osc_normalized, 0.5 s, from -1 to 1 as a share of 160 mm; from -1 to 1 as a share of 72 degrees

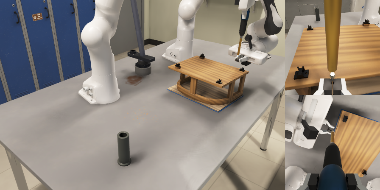R 507 138 385, 2 0 -100, 18 -98 0, 34. L 511 149 164, -26 -95 -19, -96 26 0, 2. Camera 939 -1093 620, -58 67 -47, 76 65 0

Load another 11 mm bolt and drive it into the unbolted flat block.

[0.004, 0.004, -0.058, 0.000, 0.000, 0.000, 0.99, 0.000, 0.000, 0.000, 0.000, 0.000, 0.000, 0.99]
